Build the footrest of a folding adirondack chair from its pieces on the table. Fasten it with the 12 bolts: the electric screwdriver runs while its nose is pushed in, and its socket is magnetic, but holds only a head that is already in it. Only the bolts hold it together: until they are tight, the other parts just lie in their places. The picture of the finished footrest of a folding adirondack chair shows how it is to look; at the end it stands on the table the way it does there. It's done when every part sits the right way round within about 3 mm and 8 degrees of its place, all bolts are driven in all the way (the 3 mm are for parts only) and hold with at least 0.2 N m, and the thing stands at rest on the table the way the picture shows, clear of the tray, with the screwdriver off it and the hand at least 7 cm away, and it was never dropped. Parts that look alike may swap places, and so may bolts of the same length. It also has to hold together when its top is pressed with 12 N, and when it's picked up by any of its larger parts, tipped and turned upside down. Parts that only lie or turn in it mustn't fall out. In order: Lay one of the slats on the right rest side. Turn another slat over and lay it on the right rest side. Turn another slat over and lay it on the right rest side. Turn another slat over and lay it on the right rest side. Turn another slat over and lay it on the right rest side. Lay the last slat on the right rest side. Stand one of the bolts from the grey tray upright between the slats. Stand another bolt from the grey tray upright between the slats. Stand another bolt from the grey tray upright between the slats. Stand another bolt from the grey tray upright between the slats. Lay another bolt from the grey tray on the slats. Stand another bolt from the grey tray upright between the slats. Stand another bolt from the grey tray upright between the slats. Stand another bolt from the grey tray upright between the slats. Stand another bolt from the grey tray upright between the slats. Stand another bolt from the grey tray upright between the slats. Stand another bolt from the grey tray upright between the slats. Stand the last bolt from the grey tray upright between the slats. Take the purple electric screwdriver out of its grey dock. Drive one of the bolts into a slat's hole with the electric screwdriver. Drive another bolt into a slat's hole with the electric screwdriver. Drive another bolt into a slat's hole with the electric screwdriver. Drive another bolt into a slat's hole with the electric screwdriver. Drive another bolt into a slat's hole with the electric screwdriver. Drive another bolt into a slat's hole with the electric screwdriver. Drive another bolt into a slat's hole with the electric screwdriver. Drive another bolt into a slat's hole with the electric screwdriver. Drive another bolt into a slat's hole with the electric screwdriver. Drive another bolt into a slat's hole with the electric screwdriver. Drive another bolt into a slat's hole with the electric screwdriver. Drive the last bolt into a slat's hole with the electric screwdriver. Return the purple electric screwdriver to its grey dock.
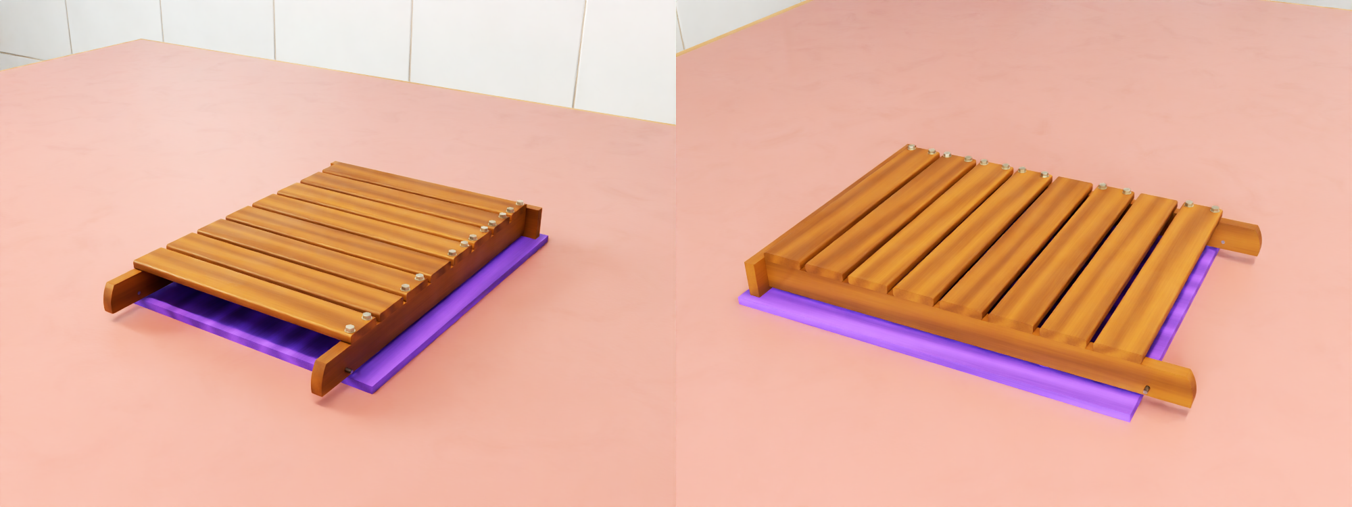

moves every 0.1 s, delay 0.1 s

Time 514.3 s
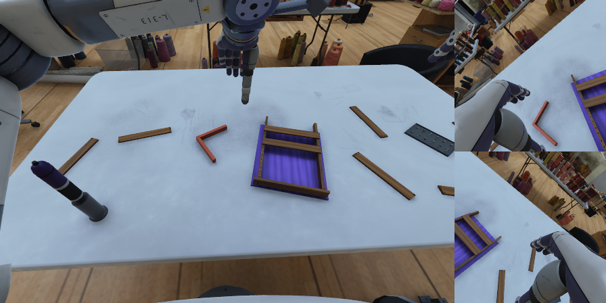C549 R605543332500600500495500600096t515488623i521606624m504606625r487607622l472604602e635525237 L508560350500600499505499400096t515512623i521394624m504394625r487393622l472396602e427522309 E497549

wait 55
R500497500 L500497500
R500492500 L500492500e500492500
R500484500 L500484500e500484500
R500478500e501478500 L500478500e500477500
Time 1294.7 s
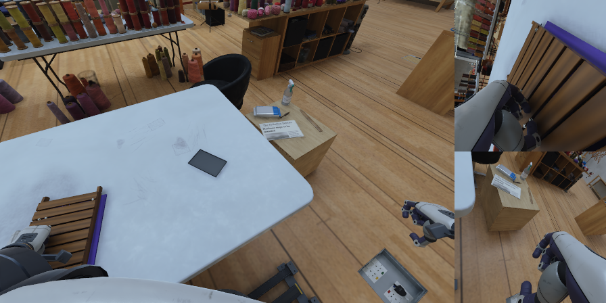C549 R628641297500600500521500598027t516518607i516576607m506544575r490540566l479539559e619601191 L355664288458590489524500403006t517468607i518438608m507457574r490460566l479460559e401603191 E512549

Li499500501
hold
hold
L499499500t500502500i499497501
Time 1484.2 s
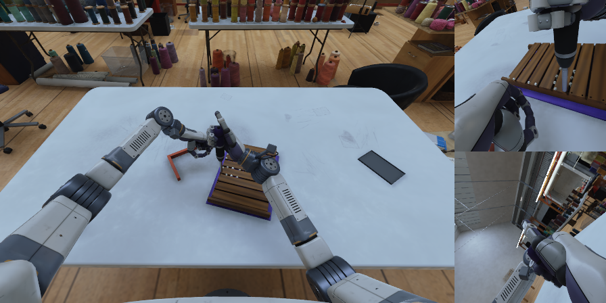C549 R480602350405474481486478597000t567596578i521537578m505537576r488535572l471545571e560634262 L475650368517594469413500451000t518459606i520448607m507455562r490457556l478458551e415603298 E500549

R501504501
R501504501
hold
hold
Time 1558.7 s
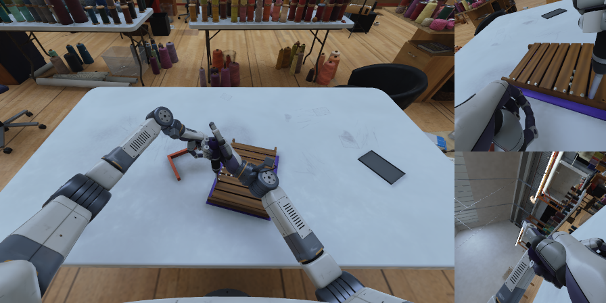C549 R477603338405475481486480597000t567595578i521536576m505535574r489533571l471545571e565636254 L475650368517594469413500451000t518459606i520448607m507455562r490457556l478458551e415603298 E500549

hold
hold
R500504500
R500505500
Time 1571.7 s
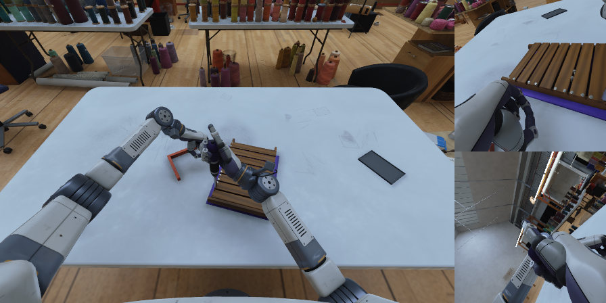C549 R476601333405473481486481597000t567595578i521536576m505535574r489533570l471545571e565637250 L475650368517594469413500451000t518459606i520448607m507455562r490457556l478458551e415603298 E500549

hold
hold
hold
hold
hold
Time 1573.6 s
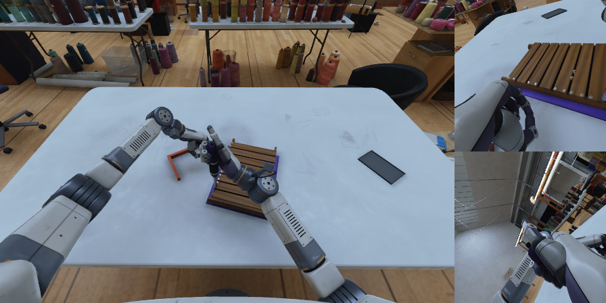C549 R475602333405475481486480597000t567595578i521536576m505535574r489533570l471545571e565637250 L475650368517594469413500451000t518459606i520448607m507455562r490457556l478458551e415603298 E500549

R499504501
hold
R500504500
hold
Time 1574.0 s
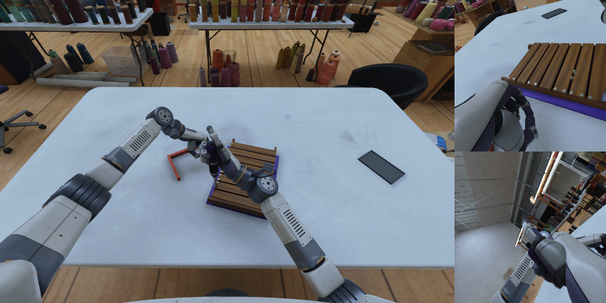C549 R475602333405475481486480597000t567595578i521536576m505535574r489533570l471545571e565637250 L475650368517594469413500451000t518459606i520448607m507455562r490457556l478458551e415603298 E500549

hold
hold
hold
hold
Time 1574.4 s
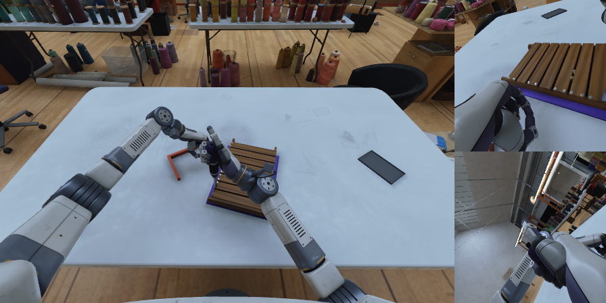C549 R475602333405475481486480597000t567595578i521536576m505535574r489533570l471545571e565637250 L475650368517594469413500451000t518459606i520448607m507455562r490457556l478458551e415603298 E500549

hold
R501504501
hold
hold
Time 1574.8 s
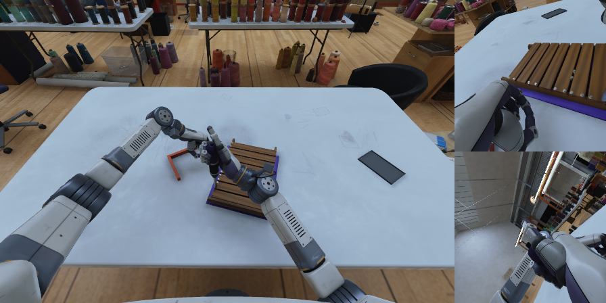C549 R475602333405475481486480597000t567595578i521536576m505535574r489533570l471545571e565637250 L475650368517594469413500451000t518459606i520448607m507455562r490457556l478458551e415603298 E500549

hold
hold
hold
hold
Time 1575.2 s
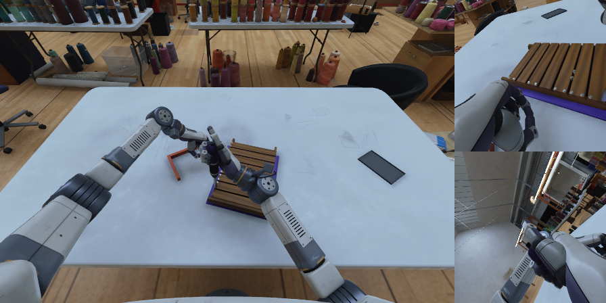C549 R476602333405474481486480597000t567595578i521536576m505535574r489533570l471545571e565637250 L475650368517594469413500451000t518459606i520448607m507455562r490457556l478458551e415603298 E500549

R500504501
hold
hold
R500504501
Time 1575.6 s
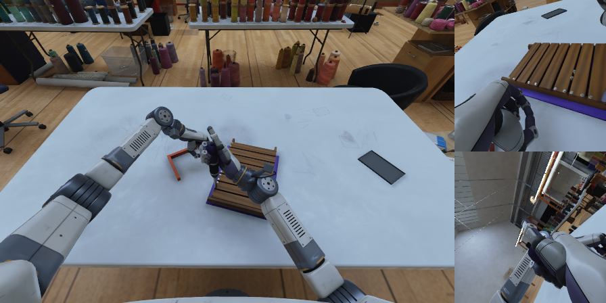C549 R475603333405475481486480597000t567595578i521536576m505535574r489533570l471545571e564637250 L475650368517594469413500451000t518459606i520448607m507455562r490457556l478458551e415603298 E500549

hold
hold
R500504500
hold
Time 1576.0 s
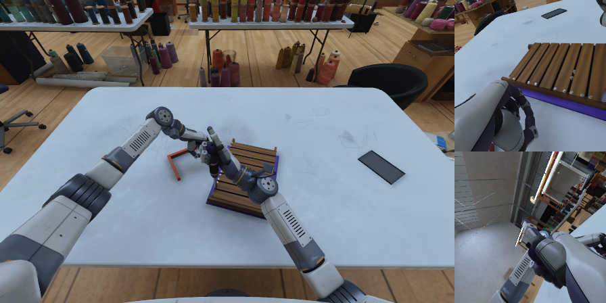C549 R475603333405475481486480597000t567595578i521536576m505535574r489533570l471545571e564637250 L475650368517594469413500451000t518459606i520448607m507455562r490457556l478458551e415603298 E500549

hold
R501504501
hold
hold
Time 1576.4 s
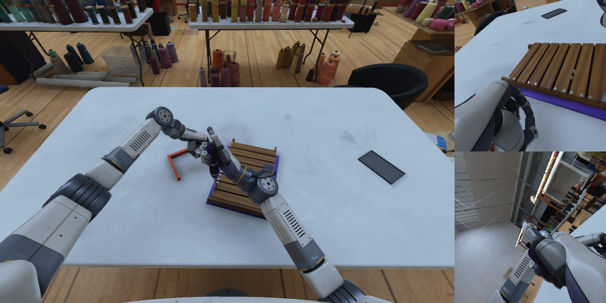C549 R475603333405475480485480597000t567595578i521535576m505534573r489533570l471544571e564637250 L475650368517594469413500451000t518459606i520448607m507455562r490457556l478458551e415603298 E500549

hold
R500504500m500502492
hold
hold
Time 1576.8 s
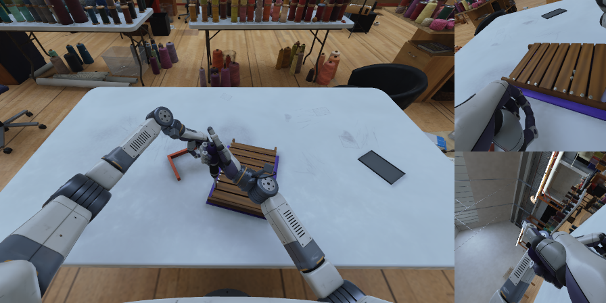C549 R476603333405475481486480597000t567595578i521536576m505535574r489533570l471545571e564637249 L475650368517594469413500451000t518459606i520448607m507455562r490457556l478458551e415603298 E500549

hold
hold
hold
hold
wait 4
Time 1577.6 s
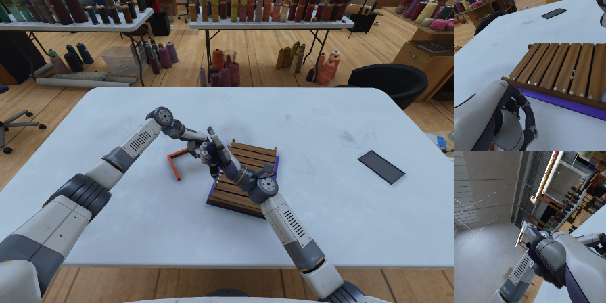C549 R475603333405475481486480597000t567595578i521536576m505535574r489533570l471545571e564637249 L475650368517594469413500451000t518459606i520448607m507455562r490457556l478458551e415603298 E500549

hold
R504502506497500502500
R508499513493500504500
R513498521489500507500
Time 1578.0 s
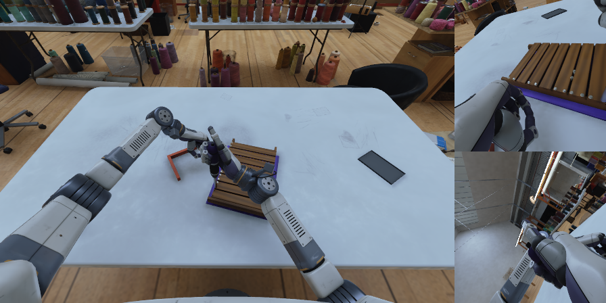C549 R477602335406472482486483598000t567595578i521536576m505535574r489533570l471545571e565637251 L475650368517594469413500451000t518459606i520448607m507455562r490457556l478458551e415603298 E500549

R517499528485500509500
R519500531483501510500
R519502532482501510500
R517504528485500509500
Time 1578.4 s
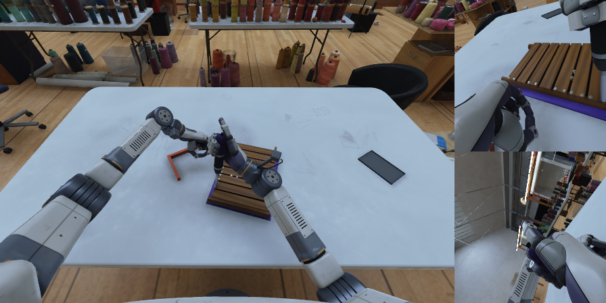C549 R483601345410459489487500599000t567595578i521536576m505535574r489533570l471545571e565636253 L475650368517594469413500451000t518459606i520448607m507455562r490457556l478458551e415603298 E500549

R513504522488500507500
R508501513493500504500
R503497505
R497492496503500498500
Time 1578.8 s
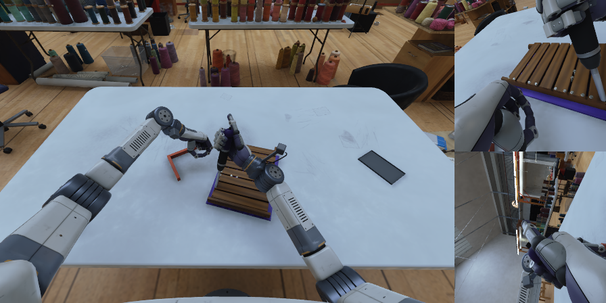C549 R487602352414450495487514598000t567595578i521536576m505535574r489533570l471545571e565635257 L475650368517594469413500451000t518459606i520448607m507455562r490457556l478458551e415603298 E500549

R492487487507500495500
R493488486509500494500
R499492491510500494500e507498502
R506497496512500493500
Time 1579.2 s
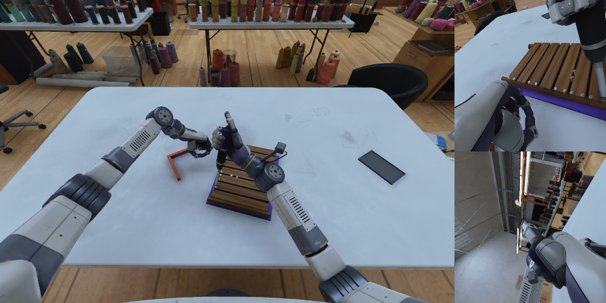C549 R485598348411456490487504599000t567595578i521536576m505535574r489533570l471545571e567635257 L475650368517594469413500451000t518459606i520448607m507455562r490457556l478458551e415603298 E500549

R510497497514500491500
R510497496514500491500
R509496495512500492500
R506497496509500494500
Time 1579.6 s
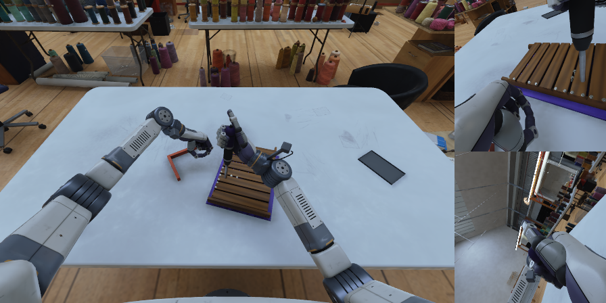C549 R489598346407468484487488598000t567595578i521536576m505535574r489533570l471545571e570634258 L475650368517594469413500451000t518459606i520448607m507455562r490457556l478458551e415603298 E500549

R504498498507500496500
R502498499505499498500
R501499499
R501499499501500499500
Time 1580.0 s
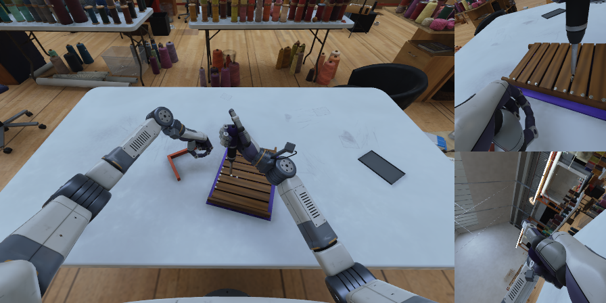C549 R490598346406473481486481597000t567595578i521536576m505535574r489533570l471545571e571634258 L475650368517594469413500451000t518459606i520448607m507455562r490457556l478458551e415603298 E500549

hold
hold
hold
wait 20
R500502500
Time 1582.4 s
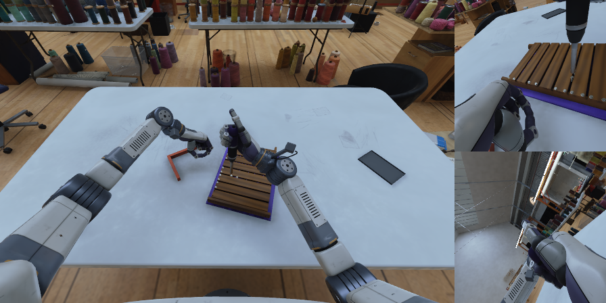C549 R490598346405473481486481597000t567595578i521536576m505535574r489533570l471545571e571634258 L475650368517594469413500451000t518459606i520448607m507455562r490457556l478458551e415603298 E500549

R500506500
R500509500
R500509500500500499500
R501507500
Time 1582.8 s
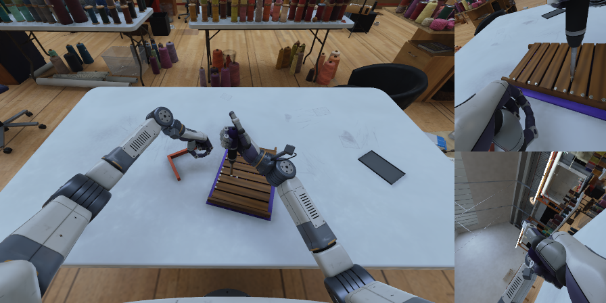C549 R490600346405473482486481597000t567595578i521536576m505535574r489533570l471545571e570635257 L475650368517594469413500451000t518459606i520448607m507455562r490457556l478458551e415603298 E500549

R501506500
R500505500
R500504500
R500505500
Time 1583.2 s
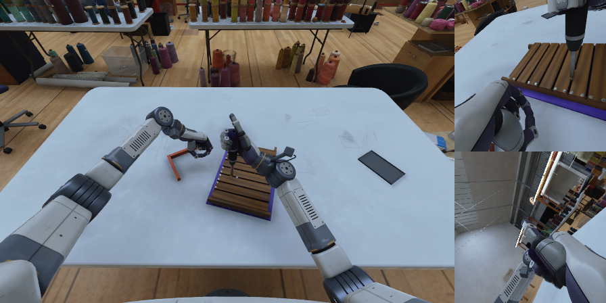C549 R490602346405474481486481597000t567595578i521536576m505535574r489533570l471545571e569635257 L475650368517594469413500451000t518459606i520448607m507455562r490457556l478458551e415603298 E500549

R501506501
hold
hold
R500502500
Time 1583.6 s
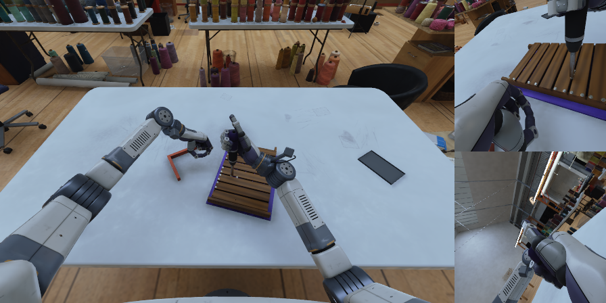C549 R491603346405474481486481597000t567595578i521536576m505535574r489533570l471545571e569635257 L475650368517594469413500451000t518459606i520448607m507455562r490457556l478458551e415603298 E500549

R500500501
R500497501
R500494501
R500490500
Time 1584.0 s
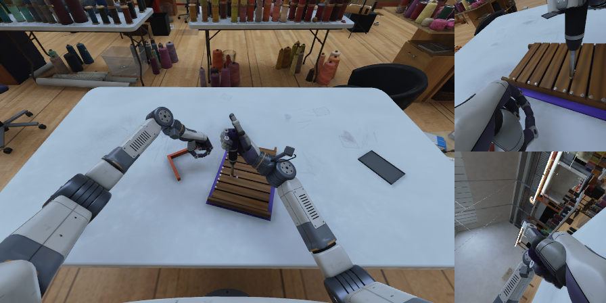C549 R491602346405474481486481597000t567595578i521536576m505535574r489533570l471545571e570635257 L475650368517594469413500451000t518459606i520448607m507455562r490457556l478458551e415603298 E500549

R499484499
R495485494
R489491488e503500497
R483498483
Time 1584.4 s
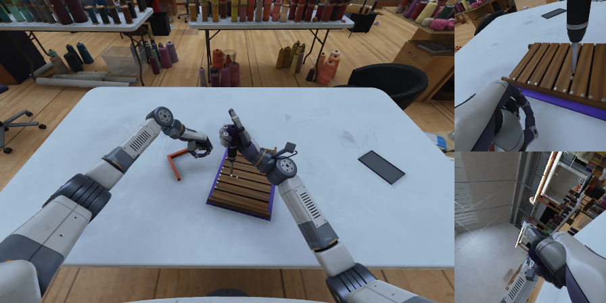C549 R489597345405474481486481597000t567595578i521536576m505535574r489533570l471545571e571634258 L475650368517594469413500451000t518459606i520448607m507455562r490457556l478458551e415603298 E500549

R481500481
R481500480
R483501481
R484502482
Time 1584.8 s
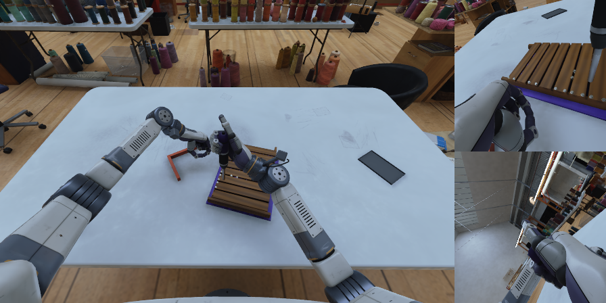C549 R482597337405474482486481597000t567595578i521536576m505535574r489533570l471545571e569636253 L475650368517594469413500451000t518459606i520448607m507455562r490457556l478458551e415603298 E500549

R485500483e498503492
R487499486
R490500490
R494500493
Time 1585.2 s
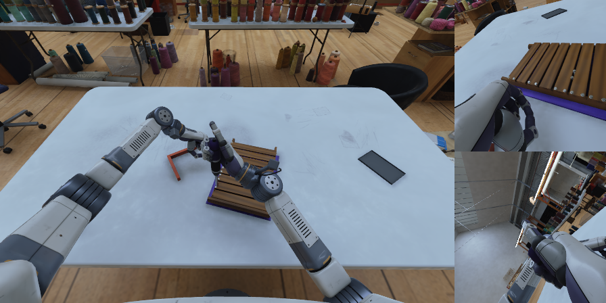C549 R476597331405473482486481597000t567595578i521536576m505535574r489533570l471545571e568637250 L475650368517594469413500451000t518459606i520448607m507455562r490457556l478458551e415603298 E500549

R496501496
R498500498
hold
hold
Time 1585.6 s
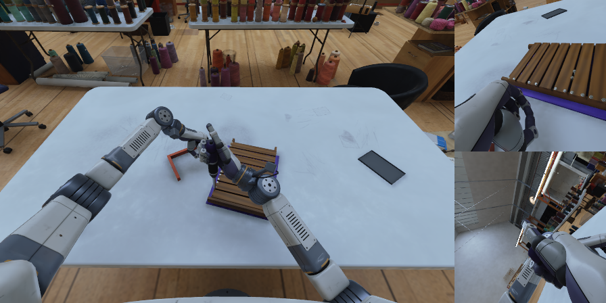C549 R475597330405474481486481597000t567595578i521536576m505535574r489533570l471545571e567637249 L475650368517594469413500451000t518459606i520448607m507455562r490457556l478458551e415603298 E500549

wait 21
R501499501
R506499505
R511499511
R516500517
R518499521
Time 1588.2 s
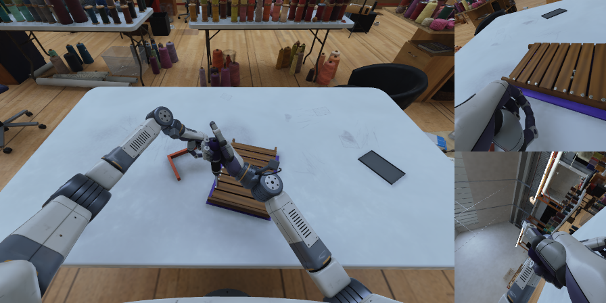C549 R479597334405474481486481597000t567595578i521536576m505535574r489533570l471545571e568636251 L475650368517594469413500451000t518459606i520448607m507455562r490457556l478458551e415603298 E500549

R520499522e508495514
R521499522
R519499519
R515500515
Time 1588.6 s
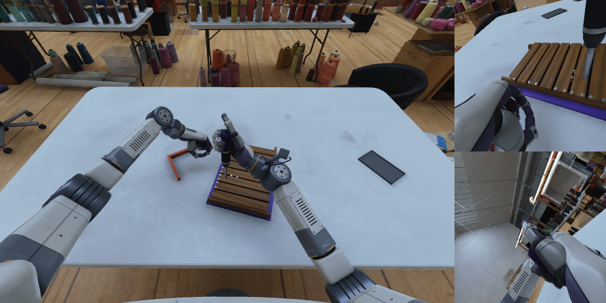C549 R486597341405474481486481597000t567595578i521536576m505535574r489533570l471545571e570635255 L475650368517594469413500451000t518459606i520448607m507455562r490457556l478458551e415603298 E500549

R510500510
R507499507
R504499504
R502499502
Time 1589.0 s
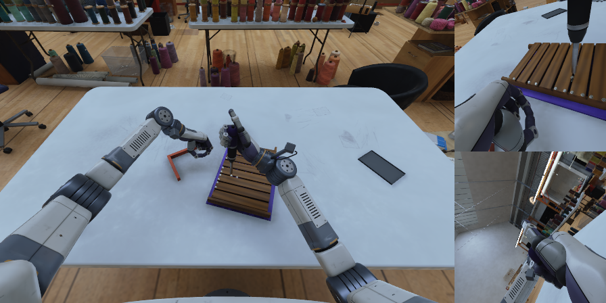C549 R490597346405474481486481597000t567595578i521536576m505535574r489533570l471545571e571634258 L475650368517594469413500451000t518459606i520448607m507455562r490457556l478458551e415603298 E500549

hold
hold
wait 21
R500502500
R500507500
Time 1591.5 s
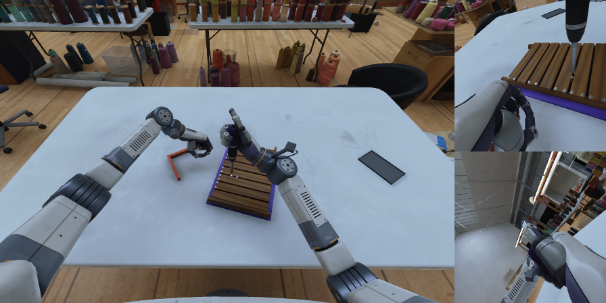C549 R490597346405474481486481597000t567595578i521536576m505535574r489533570l471545571e571634258 L475650368517594469413500451000t518459606i520448607m507455562r490457556l478458551e415603298 E500549

R500510499
R499510500
R499507500
R500505501
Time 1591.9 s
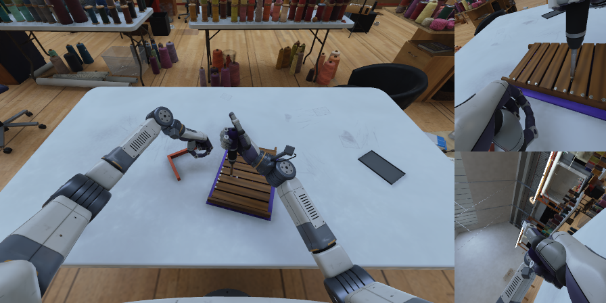C549 R490601346405474481486481597000t567595578i521536576m505535574r489533570l471545571e570635257 L475650368517594469413500451000t518459606i520448607m507455562r490457556l478458551e415603298 E500549

R500504500
R500504500
R500506500
hold
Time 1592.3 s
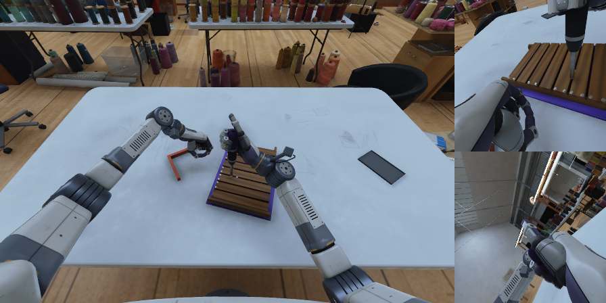C549 R490602346405474481486481597000t567595578i521536576m505535574r489533570l471545571e569635257 L475650368517594469413500451000t518459606i520448607m507455562r490457556l478458551e415603298 E500549

R501506501
hold
R501502500
R501499500
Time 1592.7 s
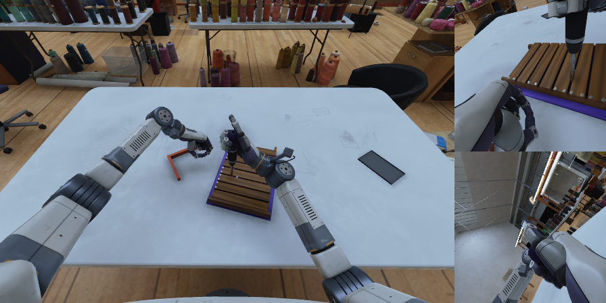C549 R490603346405474481486481597000t567595578i521536576m505535574r489533570l471545571e569635257 L475650368517594469413500451000t518459606i520448607m507455562r490457556l478458551e415603298 E500549

R500496500
R500494501
R499489500
R499484499e507497505
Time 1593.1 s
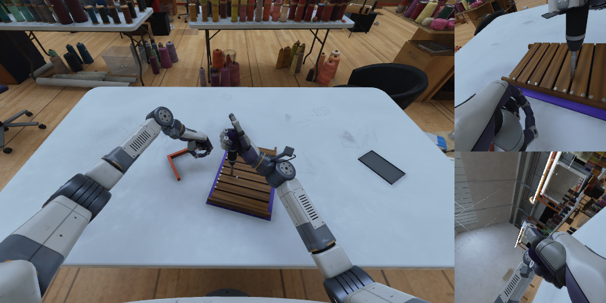C550 R490601346405474482486481597000t567595578i521536576m505535574r489533570l471545571e570635257 L475650368517594469413500451000t518459606i520448607m507455562r490457556l478458551e415603298 E500549

R495485494
R489491489
R484497483
R482500481
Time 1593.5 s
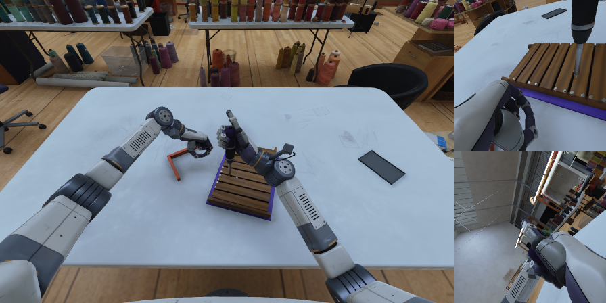C549 R487597343405474481486481597000t567595578i521536576m505535574r489533570l471545571e571634257 L475650368517594469413500451000t518459606i520448607m507455562r490457556l478458551e415603298 E500549

R482500480e497503490
R482500481
R483500482
R484499484
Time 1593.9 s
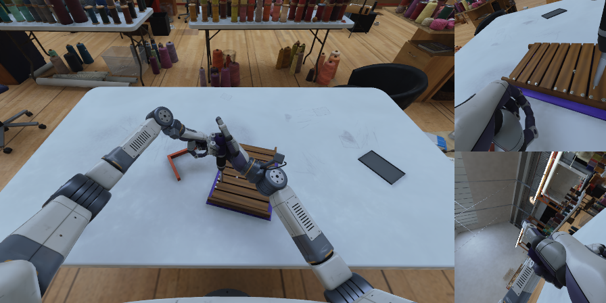C549 R480597335405474482486481597000t567595578i521536576m505535574r489533570l471545571e569636252 L475650368517594469413500451000t518459606i520448607m507455562r490457556l478458551e415603298 E500549

R487499486
R491500489
R494500493
R496501496
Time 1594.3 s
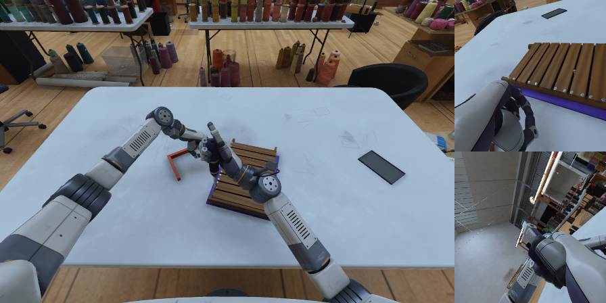C549 R476597331405474482486481597000t567595578i521536576m505535574r489533570l471545571e568637250 L475650368517594469413500451000t518459606i520448607m507455562r490457556l478458551e415603298 E500549

hold
hold
hold
hold
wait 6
